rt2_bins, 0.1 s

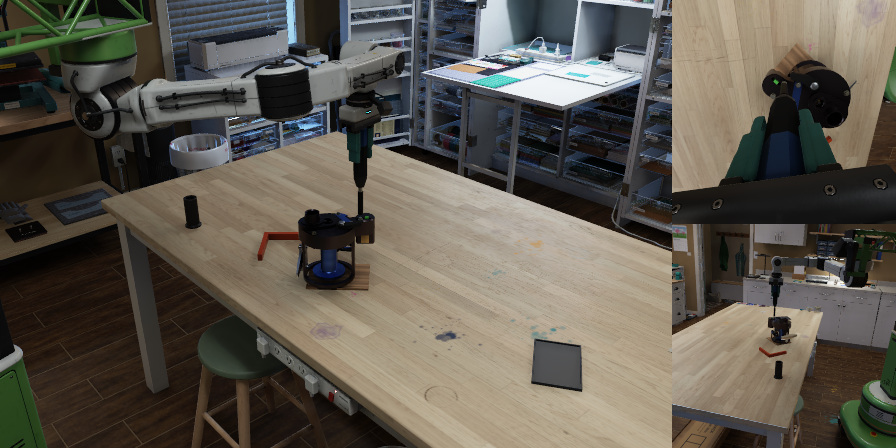R 767 -318 327, 0 0 -100, -99 17 0, 32. Base. Camera -538 -1094 896, 75 49 -44, 54 -84 -2

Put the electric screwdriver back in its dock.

0 128 128 130 128 128 128 255 128 128 128
